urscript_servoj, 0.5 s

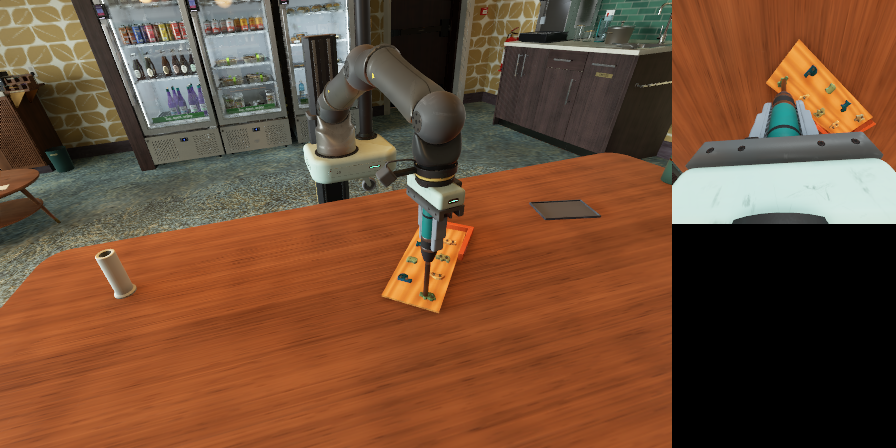R joints -3 61 -3 41 4 78 -94, 749 22 158, 0 2 -100, -100 -8 0, 33. Torso joints 471. Base. Camera 1218 -241 522, -84 15 -53, 22 97 -8
servoj([-0.0440, 1.0567, -0.0599, 0.7173, 0.0776, 1.3686, -1.6472])
rq_move(179)
set_torso([0.471])
set_base([0.000, 0.000, 0.0000])

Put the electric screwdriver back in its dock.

servoj([-0.0865, 0.9601, -0.0844, 0.9010, 0.0488, 1.2300, -1.6141])
rq_move(202)
